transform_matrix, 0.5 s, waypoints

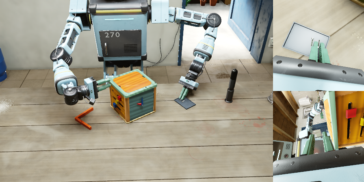R 512 -62 242, -52 85 1, -1 1 -100, 24. L 359 373 19, 40 -43 -81, -73 -68 0, 6. Base. Camera 1756 80 1049, -82 1 -57, 2 100 -2
right matrix: 0.851 -0.007 -0.525 0.512 0.525 0.008 0.851 -0.062 -0.002 -1.000 0.010 0.242; gripper: 0.024
left matrix: 0.552 -0.731 0.400 0.359 -0.595 -0.682 -0.426 0.373 0.584 -0.003 -0.812 0.019; gripper: 0.006
base: 0.000 0.000 0.000

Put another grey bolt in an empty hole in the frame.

left matrix: 0.658 -0.665 0.353 0.364 -0.503 -0.737 -0.451 0.346 0.560 0.119 -0.820 0.089; gripper: 0.000
